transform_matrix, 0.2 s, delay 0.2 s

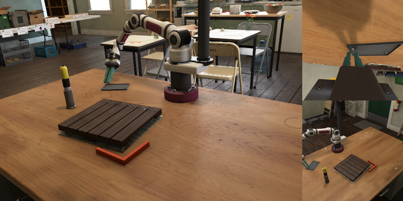R 66 -467 32, 68 19 -71, -27 96 1, 12. Camera 1049 673 506, -71 -59 -38, -62 78 -7
matrix: -0.681 -0.268 0.682 0.066 -0.184 0.964 0.194 -0.467 -0.709 0.007 -0.705 0.032; gripper: 0.012

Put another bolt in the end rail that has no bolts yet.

matrix: -0.684 -0.263 0.681 0.067 -0.183 0.965 0.188 -0.468 -0.707 0.004 -0.708 0.027
